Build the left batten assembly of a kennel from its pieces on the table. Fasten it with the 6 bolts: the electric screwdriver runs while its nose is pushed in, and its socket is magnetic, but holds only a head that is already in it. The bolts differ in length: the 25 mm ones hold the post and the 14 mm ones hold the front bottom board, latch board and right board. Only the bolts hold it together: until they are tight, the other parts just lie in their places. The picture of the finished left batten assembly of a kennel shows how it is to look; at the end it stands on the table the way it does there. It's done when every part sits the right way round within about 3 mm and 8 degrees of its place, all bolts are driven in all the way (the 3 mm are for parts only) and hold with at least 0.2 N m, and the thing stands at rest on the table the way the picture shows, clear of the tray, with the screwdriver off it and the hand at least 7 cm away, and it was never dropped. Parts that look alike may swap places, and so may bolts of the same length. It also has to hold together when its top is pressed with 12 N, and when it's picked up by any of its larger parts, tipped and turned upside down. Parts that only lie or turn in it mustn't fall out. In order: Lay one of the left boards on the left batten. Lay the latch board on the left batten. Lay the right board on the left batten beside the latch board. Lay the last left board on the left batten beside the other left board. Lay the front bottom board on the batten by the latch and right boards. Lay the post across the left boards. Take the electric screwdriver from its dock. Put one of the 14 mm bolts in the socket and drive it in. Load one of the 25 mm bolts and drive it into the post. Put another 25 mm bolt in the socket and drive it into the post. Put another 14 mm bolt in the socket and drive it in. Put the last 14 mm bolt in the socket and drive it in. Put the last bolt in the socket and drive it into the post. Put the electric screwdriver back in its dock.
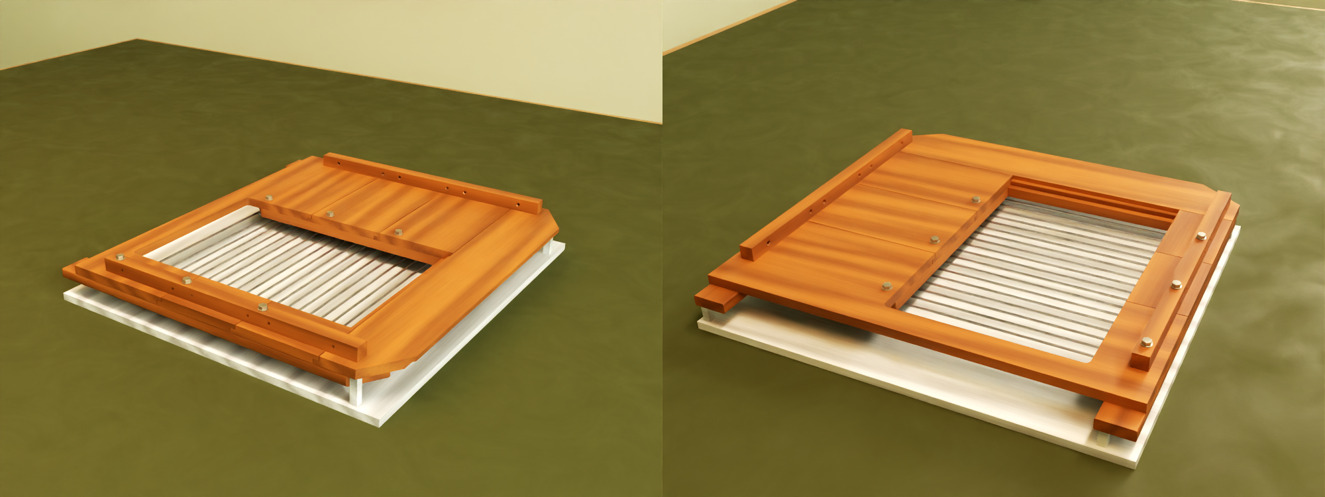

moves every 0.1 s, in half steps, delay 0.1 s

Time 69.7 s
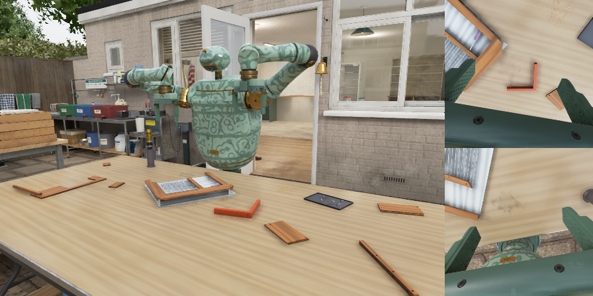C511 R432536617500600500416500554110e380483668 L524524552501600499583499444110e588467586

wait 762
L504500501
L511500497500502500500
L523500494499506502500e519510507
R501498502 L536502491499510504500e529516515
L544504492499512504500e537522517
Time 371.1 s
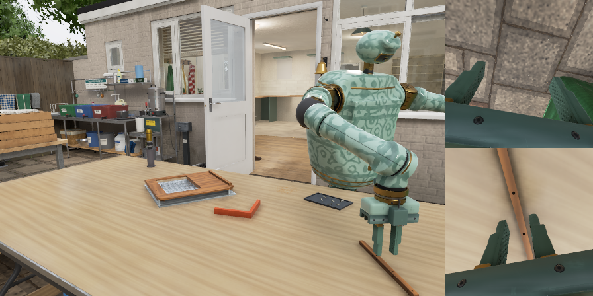C511 R593597416500600500600500506024e566519478 L754567532500600501555499583086e779527600

R500534500
R500526500500500500500
R499514502
hold
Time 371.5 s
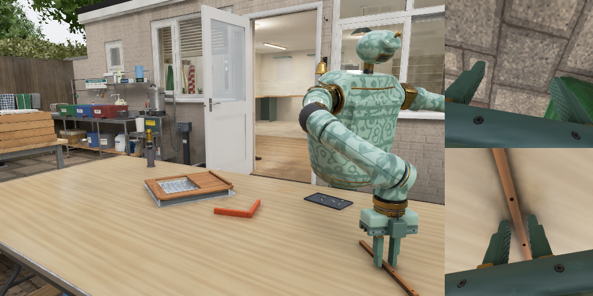C511 R593603415501600500600499506024e568522478 L754567532500600501555499583086e779527600

hold
hold
R500498500500500500484
hold
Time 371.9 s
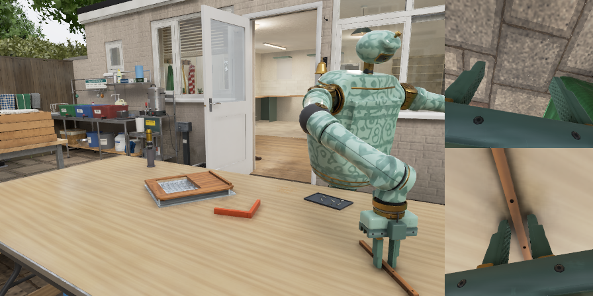C511 R593603415501600500600499506022e568522478 L754567532500600501555499583086e779527600

hold
R500500500500500500497
hold
R499500502500500500497
R499500502500500500497
R499500502500500500497
R499500502500500500497
R499500502500500500497
R500500500500500500497
R500500500500500500497
R500500500500500500497
R499500502500500500497
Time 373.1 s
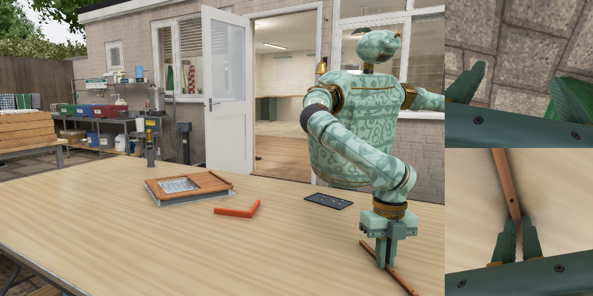C511 R593603415501600500600499506010e568522478 L754567532500600501555499583086e779527600

R499498502500500500497
R500490500
R500480500500500500497
R500462500500500500497
R501448502500504500497
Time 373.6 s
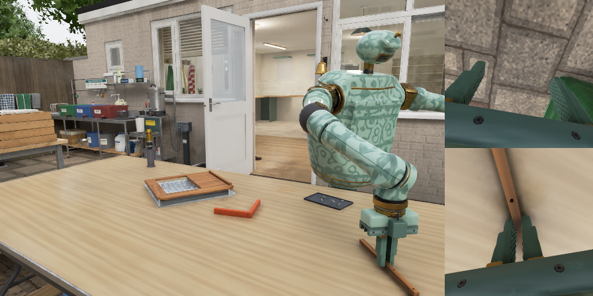C511 R593601415501600500600499506010e567520478 L754567532500600501555499583086e779527600

R515442506500512500497
R533446509500520500497
R552458515500534500497
R571472520502546501497
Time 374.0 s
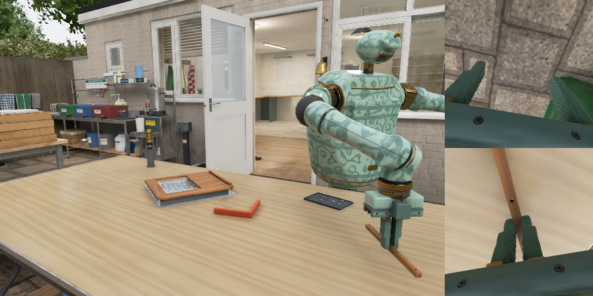C511 R598589417501600500600499495010e565515478 L754567532500600501555499583086e779527600

R589482523502556501497
R597488526500562500497
R598488528500564500497
R596488527501564498497
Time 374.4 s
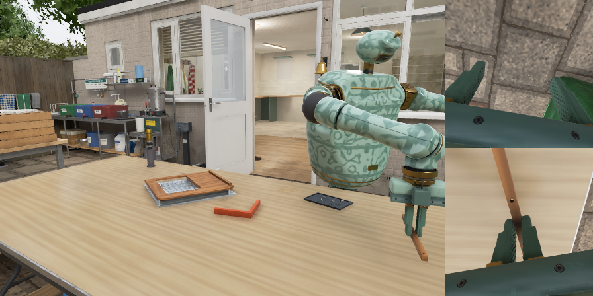C511 R616586422500600500589499455010e573514476 L754567532500600501555499583086e779527600

R599488526501566498497
R601492527500566500497
R601494527500564500497
R600492529500564500497
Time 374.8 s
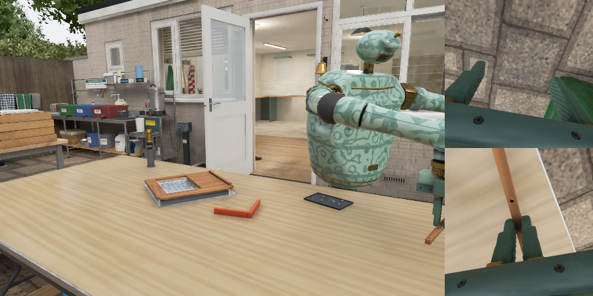C511 R638584427501600500559499419010e585515473 L754567532501600501555499583086e779527600

R600490529500566500497
R598490528500564500500
R591490524501558498500
R576490520498548499500
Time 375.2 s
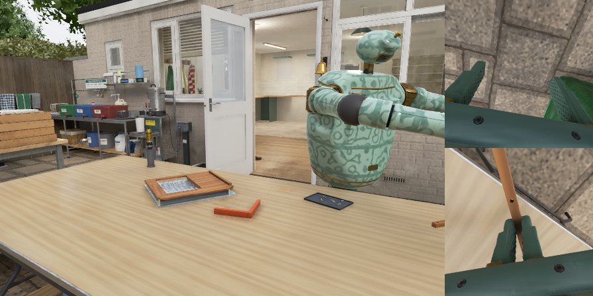C511 R659582433500600500517500401010e600516473 L754567532501600501555499583086e779527600

R556492516498536499500
R536494512500524500500
R517498505
R506498502
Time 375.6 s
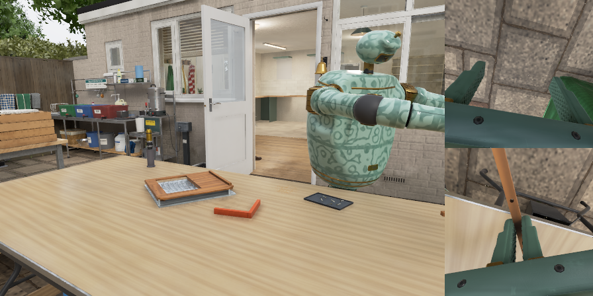C511 R669581436500600499493499400010e608516474 L754567532500600501555499583086e779527600

hold
hold
hold
R498500499500502500500
B499499498
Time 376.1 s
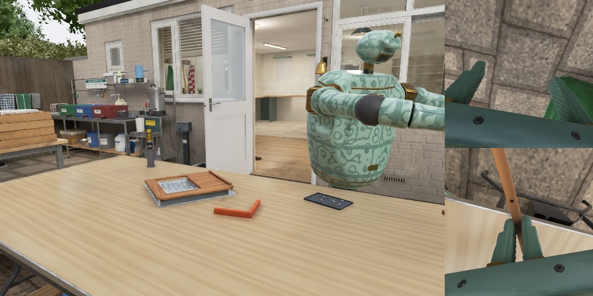C511 R670581436500600499493500400010e608516474 L754567532500600501555499583086e779527600

B495495489
B489490476
B482484461
R495496503 B476478448
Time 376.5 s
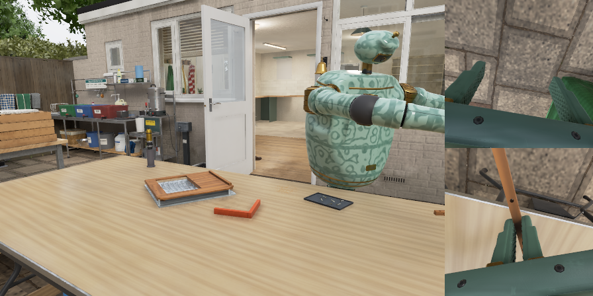C511 R658581436500600500487500401010e595516479 L747567528500600501559499581086e773527593

B470474438
B467471431
B464469426
B463469424
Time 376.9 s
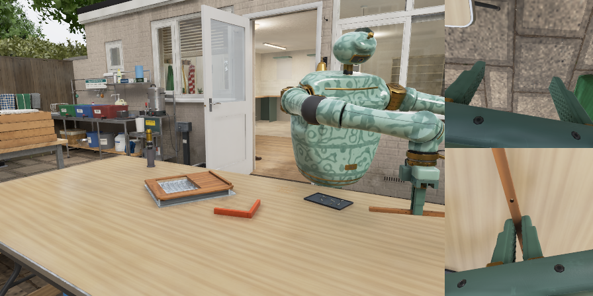C511 R612581442500600499469500405010e555516497 L716567516500600501573499568086e753527574

B464470426
B467471431
B471474439
B476479449
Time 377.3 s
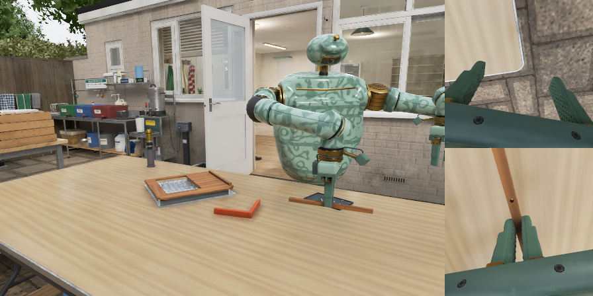C511 R563581459500600499450500413010e520516523 L680567510501600500586499551086e729527559

B483484462
B490490477
B495495489
R502500499 B497493489
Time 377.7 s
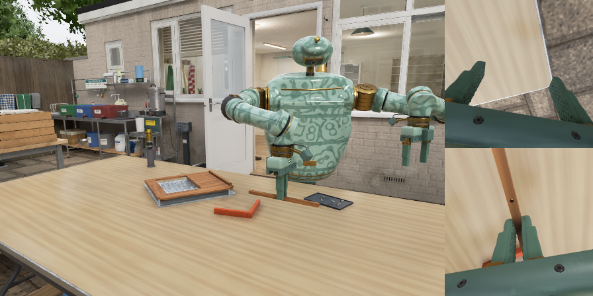C511 R541581471500600499442500419010e508516535 L663567510501600500590499543086e719527554

B496485478
B494476463
B491468450
B488462439
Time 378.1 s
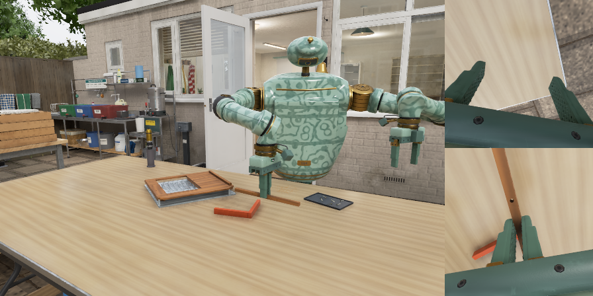C511 R522581478500600500436499424010e491516548 L646567507500600500593499536086e702527546

B486457431
B485454427
B485453425
B485454426
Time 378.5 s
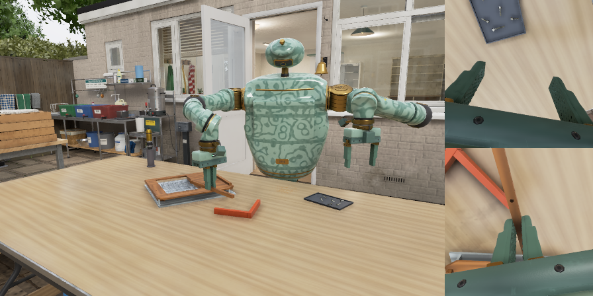C511 R476581504500600500422500438010e459516580 L604567508501600500599499516086e666527534

B486457432
B488462441
B491469451
B494477464
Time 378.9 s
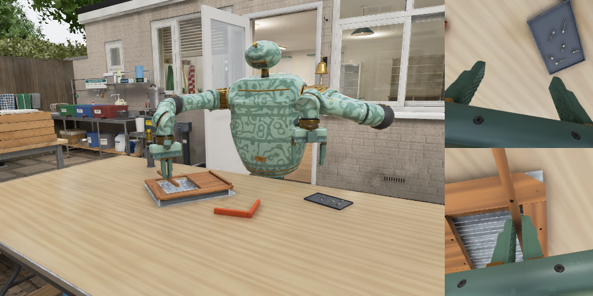C511 R439581537500600499411500454010e437516612 L565567516501600500600499497086e633527531

B497487479
hold
hold
hold
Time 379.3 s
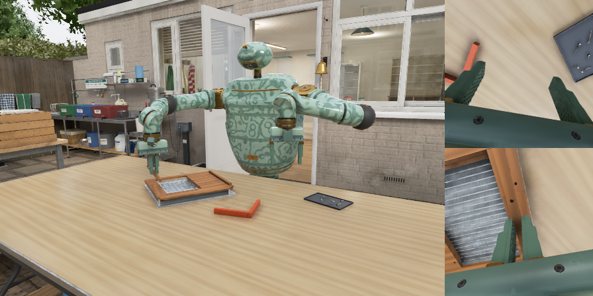C511 R430581547500600499409500459010e434516619 L555567520501600500600499492086e626527530

hold
hold
hold
hold
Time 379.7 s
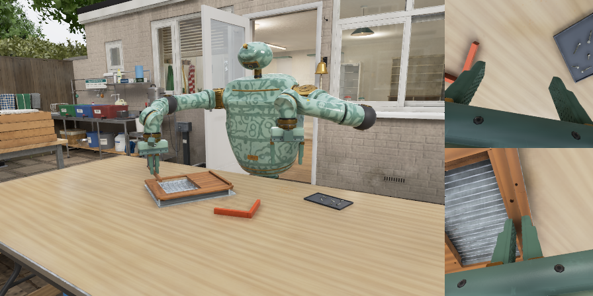C511 R430581547500600500409500459010e434516619 L555567520501600500600499492086e626527530

hold
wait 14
R500498500500500500497
R500498500500500500497
R501498502500500500497
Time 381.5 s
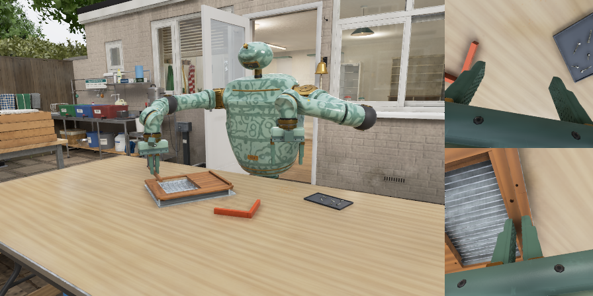C511 R431581546500600500409500458010e434516619 L555567519501600500600499492086e626527530

R501500502500500500497
R499500502500500500497
R500498500500500500497
R500498500500500500497
R502498501500500500497
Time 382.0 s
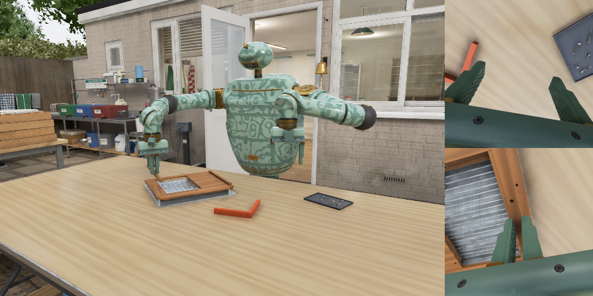C511 R430581546500600500409500458010e434516619 L555567519501600500600499492086e626527530

R502504501500500500497
R500512500500500500497
R499522498500500500497
R497532495500498500497
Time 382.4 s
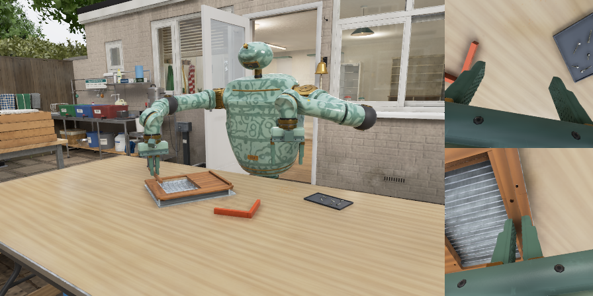C511 R430584546500600500409500458010e435518618 L555567519501600500600499492086e626527530

R497536495500498500497
R499536498
R499526498498500501497
R498516499499500502497
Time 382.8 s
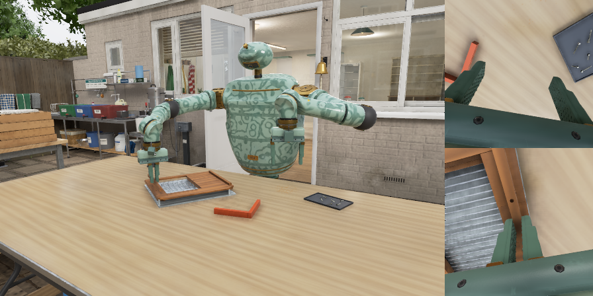C511 R430591545500600500409500458010e437522616 L555567519501600500600499492086e626527530

R500504500500500500497
R502500501500500500500
hold
hold
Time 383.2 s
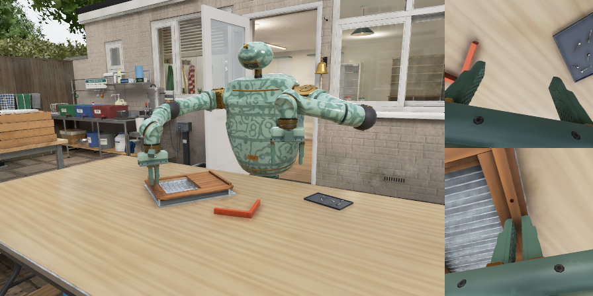C511 R430592545500600500409500458010e437522616 L555567519501600500600499492086e626527530

R499500502500500500497
R500500500500500500497
R500498500500500500497
R502498501500500500497
R501498502500500500497
R499498502500500500497
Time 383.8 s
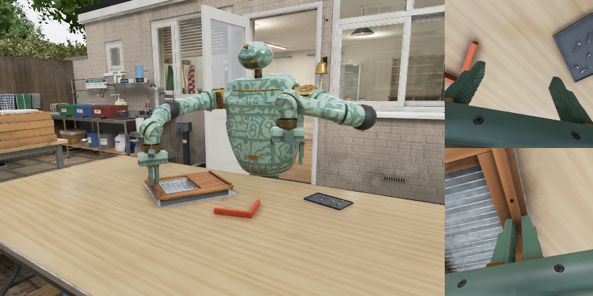C511 R430592545500600500409500458010e437522616 L555567519501600500600499492086e626527530

R500498500500500500497
R500498500500500500497
R502500501500500500497
R499500502500500500497
R499498502500500500497
R500498500500500500497
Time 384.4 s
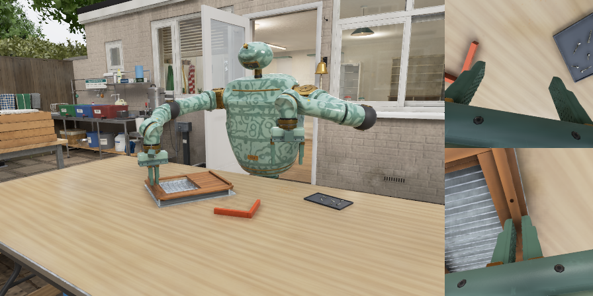C511 R430592545500600500409500458010e437522616 L555567519501600500600499492086e626527530

R502498501500500500497
R502500501500500500497
R499498502500500500497
R500498500500500500497
hold
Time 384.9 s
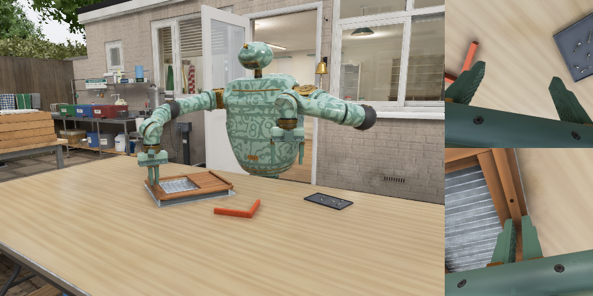C511 R430592545500600500409500458010e437522616 L555567519501600500600499492086e626527530

R502500501500500500497
R501500502500500500497
R499498502498500499497
R499498502498500499497
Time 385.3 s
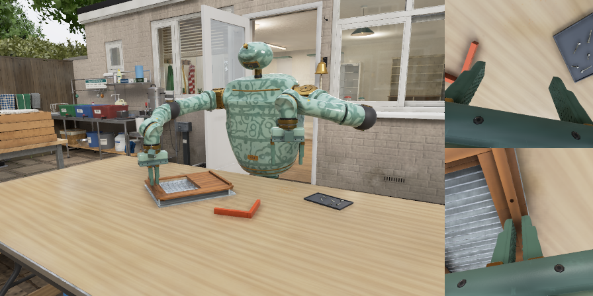C511 R430592545500600500409500458010e437522616 L555567519501600500600499492086e626527530

R500498500500500500497
R502500501500500500497
R502498501500500500497
R499498502500500500497
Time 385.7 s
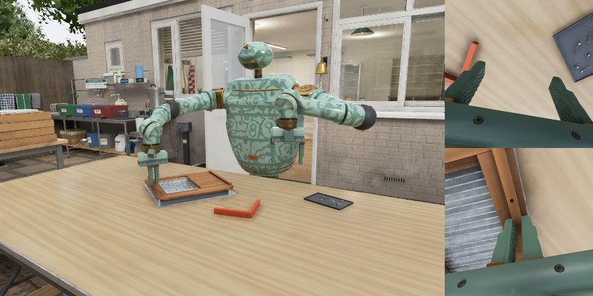C511 R430592545500600499409500458010e437522616 L555567519501600500600499492086e626527530

R499498502500500500497
hold
R500500500500500500497
R500498500500500500497
R502498501500500500497
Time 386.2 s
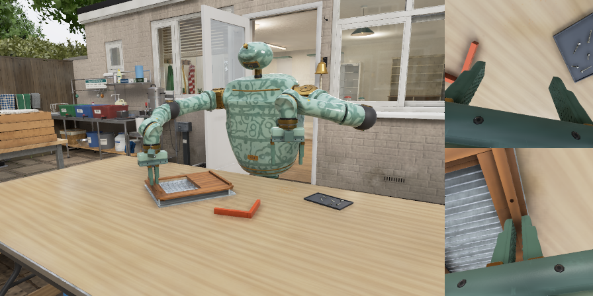C511 R430592545500600500409500458010e437522616 L555567519501600500600499492086e626527530

R502498501499500502497
R499500502499500502497
R499498502500500500497
R499498502500500500497
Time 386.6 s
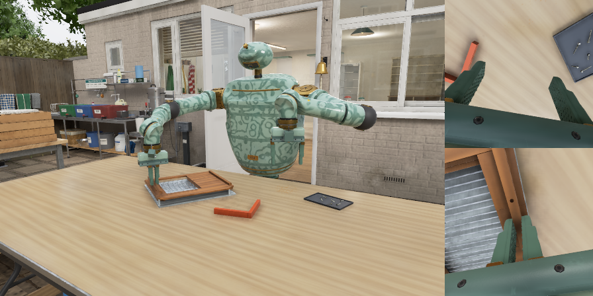C511 R430592545500600499409499458010e437522616 L555567519501600500600499492086e626527530

R502498501500500500500
hold
R500500500500500500497
R500500500500500500497
R500498500500500500497
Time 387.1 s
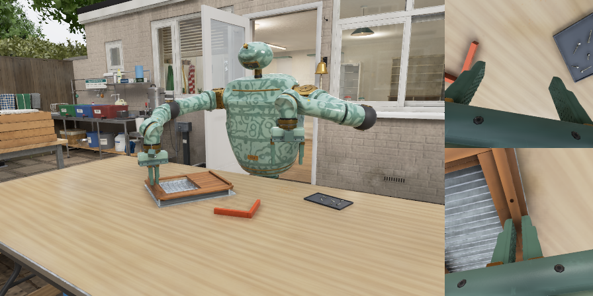C511 R430592545500600500409499458010e437522616 L555567519501600500600499492086e626527530

R501498502500500500497
R501498502500500500497
R500498500500500500497
R500498500500500500497
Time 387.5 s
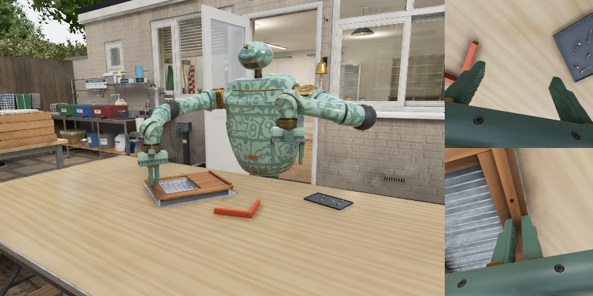C511 R430592545500600500409500458010e437522616 L555567519501600500600499492086e626527530

hold
R499500502500500500497
R499500502500500500497
hold
R502498501500500500497
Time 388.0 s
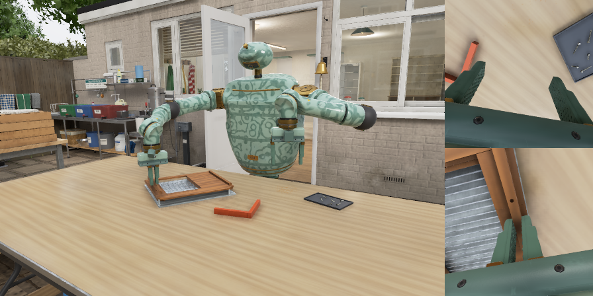C511 R430592545500600500409500458010e437522616 L555567519501600500600499492086e626527530

R502498501500500500497
R500498500500500500497
R500498500500500500497
R500498500500500500497
R500498500500500500497
R499498502500500500497
R501500502500500500497
R501500502500500500497
